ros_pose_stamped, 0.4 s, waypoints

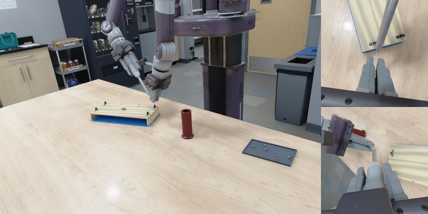R 434 -54 239, 1 64 -76, 59 -62 -52, 35. L 434 62 131, 0 -42 -91, -100 0 0, 7. Base. Camera 1031 804 487, -59 -70 -39, -73 67 -10
right_pose: {position: {x: 0.4336, y: -0.0545, z: 0.2388}, orientation: {x: -0.894, y: -0.288, z: -0.110, w: 0.325}}
right_gripper: {position: 0.0354}
left_pose: {position: {x: 0.4338, y: 0.0624, z: 0.1311}, orientation: {x: 0.690, y: -0.691, z: 0.152, w: 0.155}}
left_gripper: {position: 0.0074}
base: {forward: 0.0000, left: 0.0000, turn_left: 0.000}

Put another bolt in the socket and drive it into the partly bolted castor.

right_pose: {position: {x: 0.4475, y: -0.1596, z: 0.2405}, orientation: {x: -0.950, y: -0.257, z: -0.072, w: 0.165}}
right_gripper: {position: 0.0000}
left_pose: {position: {x: 0.3908, y: 0.1985, z: 0.1215}, orientation: {x: 0.578, y: -0.797, z: 0.108, w: 0.142}}
left_gripper: {position: 0.0087}
base: {forward: 0.0000, left: 0.0001, turn_left: 0.000}
